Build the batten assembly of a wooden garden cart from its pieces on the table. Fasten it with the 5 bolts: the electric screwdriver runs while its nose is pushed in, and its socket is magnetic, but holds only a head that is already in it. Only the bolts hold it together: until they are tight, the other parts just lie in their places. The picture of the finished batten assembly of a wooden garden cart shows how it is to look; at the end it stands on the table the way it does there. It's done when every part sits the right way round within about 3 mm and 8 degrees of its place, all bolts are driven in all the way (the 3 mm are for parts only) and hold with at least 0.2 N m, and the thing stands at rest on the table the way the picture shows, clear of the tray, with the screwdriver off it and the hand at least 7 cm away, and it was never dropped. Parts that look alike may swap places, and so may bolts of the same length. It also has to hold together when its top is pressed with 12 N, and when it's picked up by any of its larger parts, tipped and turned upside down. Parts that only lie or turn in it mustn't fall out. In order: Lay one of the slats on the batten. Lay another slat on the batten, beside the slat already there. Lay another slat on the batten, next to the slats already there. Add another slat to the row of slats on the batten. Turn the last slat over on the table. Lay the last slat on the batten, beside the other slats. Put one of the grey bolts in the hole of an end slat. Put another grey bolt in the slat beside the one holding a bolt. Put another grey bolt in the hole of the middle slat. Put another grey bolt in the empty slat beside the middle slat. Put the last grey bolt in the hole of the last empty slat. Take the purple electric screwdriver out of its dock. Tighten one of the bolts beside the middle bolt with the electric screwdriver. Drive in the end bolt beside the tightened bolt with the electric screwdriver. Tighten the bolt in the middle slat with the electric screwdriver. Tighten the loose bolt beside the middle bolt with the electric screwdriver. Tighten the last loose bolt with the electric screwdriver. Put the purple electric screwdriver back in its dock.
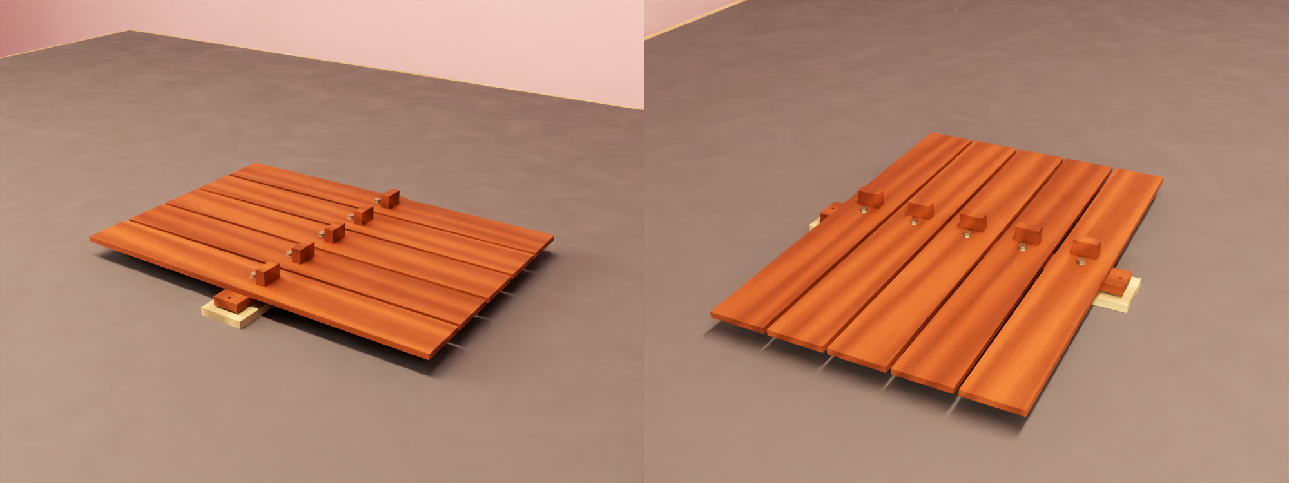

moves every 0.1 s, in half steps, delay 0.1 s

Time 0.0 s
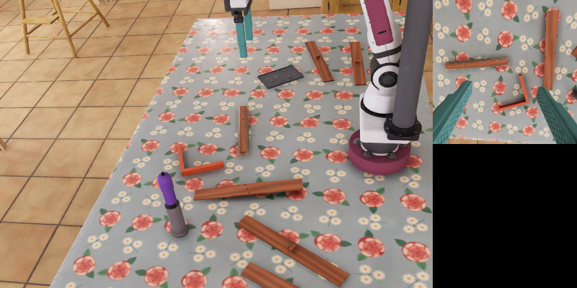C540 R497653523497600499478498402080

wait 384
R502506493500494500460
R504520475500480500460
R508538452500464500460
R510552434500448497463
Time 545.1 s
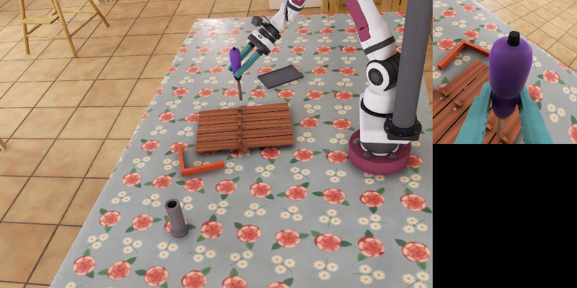C540 R483693566425555464453495588029

R460478406491484502500
R459484396496482501500
R459486391499480501500
R459486391500482500500
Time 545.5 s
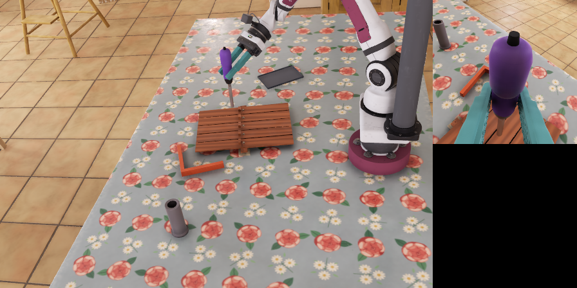C540 R474689548430553452443500582029

R461486389500482500500
R461486389500482500500
R461486392500482503500
R459486394500482503500
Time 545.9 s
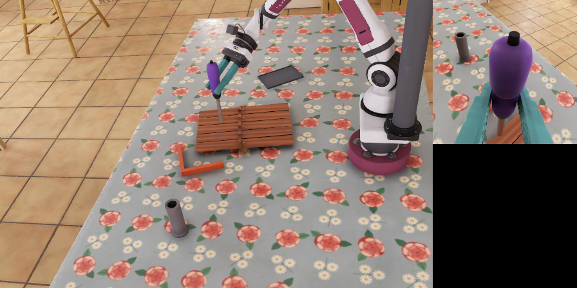C540 R466686525437554443433500574029

R458488392500482503500
R458488389499482501500
R461488392499482501500
R461488392500482500500
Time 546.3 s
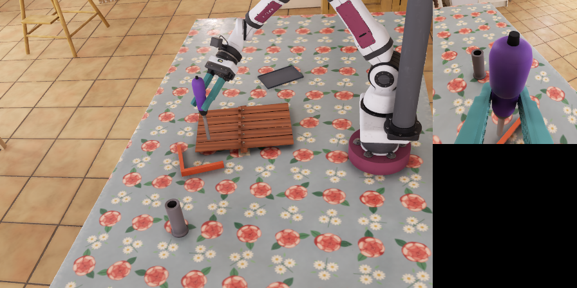C540 R457684503445553436424500565029

R459490394501484501500
R458490392500484503500
R459488391500484503500
R461488389499482501500
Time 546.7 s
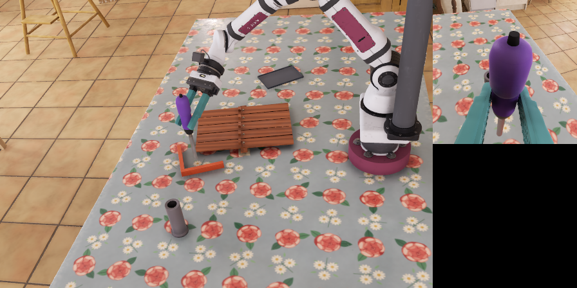C540 R449682481454554430416500555029

R462488391499482501500
R461492392497484503500
R462504399498486504500
R467522414500486503500
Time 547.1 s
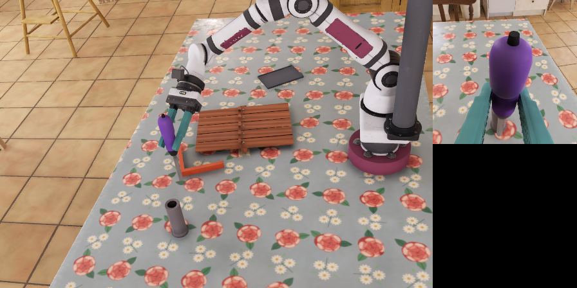C540 R441681459463554424410501544029

R478550447
R488578478
R496592496
R500594500
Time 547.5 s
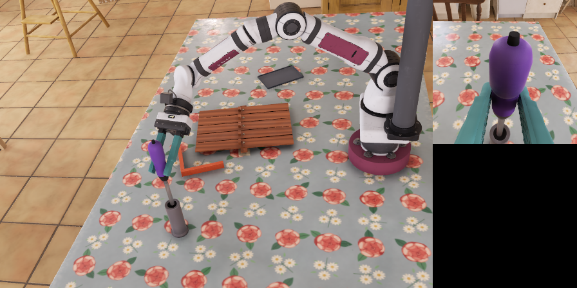C540 R437692449467553422408500539029

R501584501
R501572501
R501548501
R501530501500500500500
